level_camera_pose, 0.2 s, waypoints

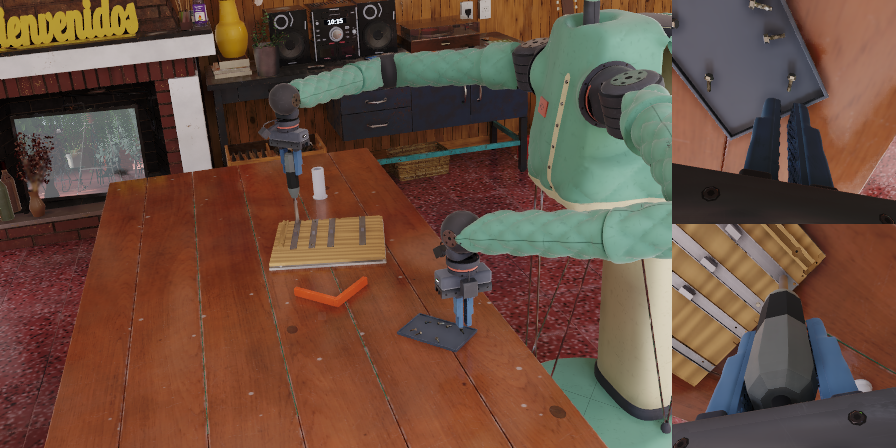R -184 711 2093, 0 100 0, -83 0 56, 34. L 206 856 1430, 0 100 0, 98 0 22, 8. Camera 1659, -3 39 92, 100 8 0
R454678773500600500417500556034 L552714608500600500598500522008

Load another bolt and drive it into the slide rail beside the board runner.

R454679773500600500417500556000 L552714608500600500598500522009
